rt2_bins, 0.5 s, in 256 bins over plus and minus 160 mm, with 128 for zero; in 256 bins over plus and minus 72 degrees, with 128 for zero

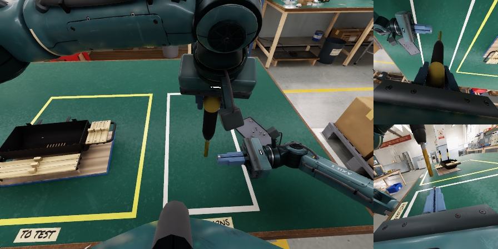R 399 -121 68, 0 100 -4, 100 0 0, 2. L 401 -73 273, 43 -8 -90, 18 98 0, 35. Base. Camera 111 -5 507, 70 -4 -71, -6 -100 0

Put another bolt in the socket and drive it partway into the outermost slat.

0 125 147 130 133 128 128 255 128 128 124 128 128 128 255 128 128 128
